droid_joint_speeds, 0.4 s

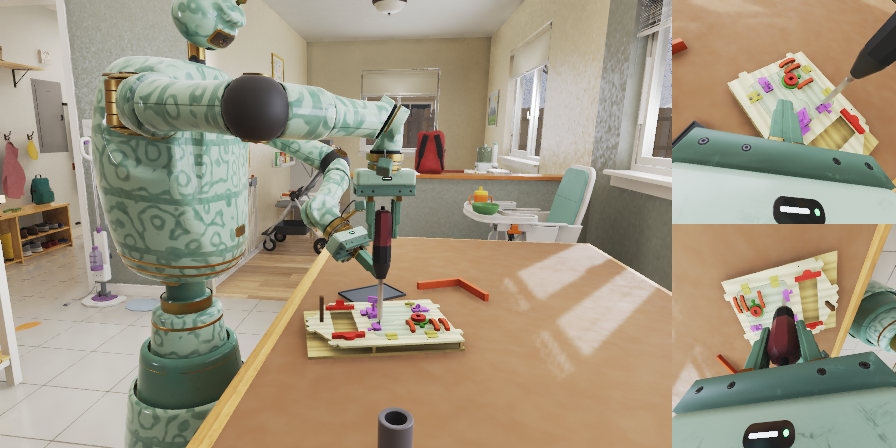R joints 93 35 -90 95 121 -106 -11, 501 -158 222, -1 1 -100, -96 -27 0, 34. L joints 71 18 -107 104 19 -70 -71, 488 -45 104, 71 -41 -57, -50 -87 0, 0. Torso joints 339. Base. Camera 536 -992 410, -15 97 -20, 99 15 0

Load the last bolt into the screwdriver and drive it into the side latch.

[0.00, 0.00, 0.00, 0.02, -0.01, 0.01, 0.02, 0.78, 0.00, 0.00, 0.00, 0.00, 0.00, 0.00, 0.00, 1.00, 0.000, 0.000, 0.000, 0.000]
